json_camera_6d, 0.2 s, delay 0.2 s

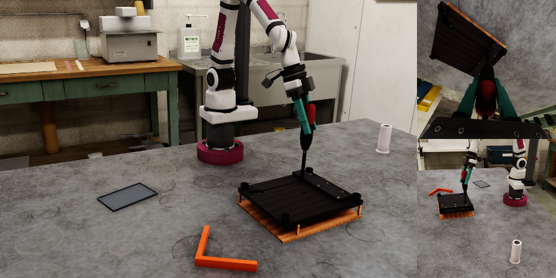R 277 -31 1043, 31 94 11, 56 -28 78, 34. Camera 537, 0 -94 -34
{"arm": {"position": [0.277, -0.031, 1.043], "rotation": [-0.768, 0.176, 0.616, 0.562, -0.277, 0.780], "gripper": 0.034}}

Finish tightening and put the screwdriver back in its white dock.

{"arm": {"position": [0.277, -0.034, 1.042], "rotation": [-0.791, 0.189, 0.582, 0.524, -0.283, 0.803], "gripper": 0.000}}
